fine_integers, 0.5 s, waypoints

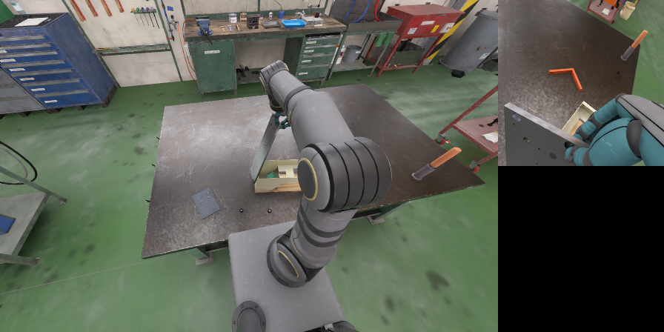R 476 -61 1143, 29 25 -93, -9 -95 -28, 1, tips 12 34 103, 15 48 104, 3 48 105. Base. Camera 12 145 1551, 58 -12 -81, -20 -98 0
47639,-6056,114331,-28357,1929,-3997,135,1198,3387,10319,1516,4756,10449,268,4809,10493,0,0,0

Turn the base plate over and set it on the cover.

46460,-11939,112331,-26116,1458,-3949,0,1494,5680,9121,1687,3066,9669,345,4079,10065,-4,17,-1
